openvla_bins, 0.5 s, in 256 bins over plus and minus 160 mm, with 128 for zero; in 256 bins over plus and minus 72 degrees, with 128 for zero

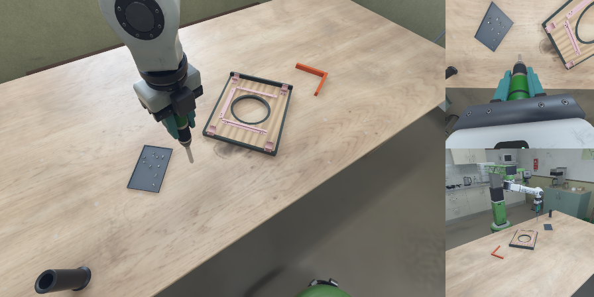R -85 -47 405, -1 50 86, 74 -58 34, 31. Base. Head -31 59. Camera 556, 0 -51 -86

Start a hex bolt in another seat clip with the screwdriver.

219 98 145 128 100 82 1 128 128 128 128 128
